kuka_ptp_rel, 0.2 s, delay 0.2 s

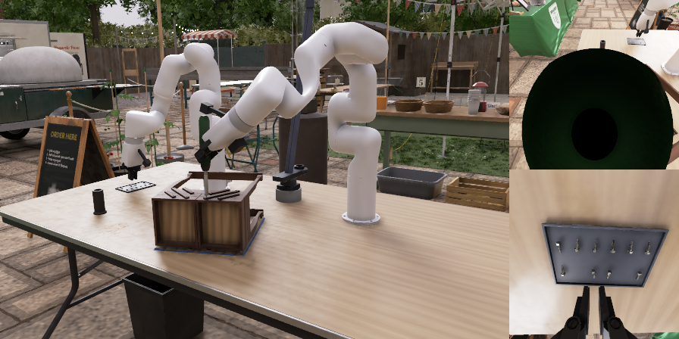R joints -73 0 3 155 -15 16 -143, 197 -691 55, 0 -19 -98, 100 -3 0, 12. L joints 6 3 3 115 57 64 73, 545 91 291, 4 -77 -63, -100 -4 -1, 29. Camera 1466 958 544, -77 -59 -23, -60 80 -3

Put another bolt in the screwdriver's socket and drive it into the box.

L: PTP_REL {A1 0.03, A2 0.19, A3 0.04, A4 0.10, A5 0.13, A6 -0.21, A7 -0.24}
L: GRIP(0.0)
